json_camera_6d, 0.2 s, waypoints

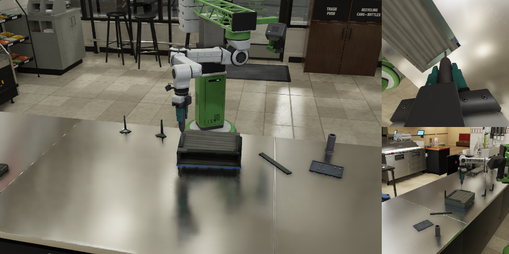R -42 -45 1711, 1 89 45, -53 39 -76, 32. Base. Camera 965, -1 -89 -45
{"arm": {"position": [-0.042, -0.045, 1.711], "rotation": [0.851, 0.227, -0.474, -0.525, 0.387, -0.758], "gripper": 0.032}, "base": [0.000, 0.000, 0.000]}

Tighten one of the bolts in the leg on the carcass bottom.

{"arm": {"position": [-0.042, -0.041, 1.714], "rotation": [0.851, 0.228, -0.474, -0.526, 0.386, -0.758], "gripper": 0.000}, "base": [0.000, 0.000, 0.000]}
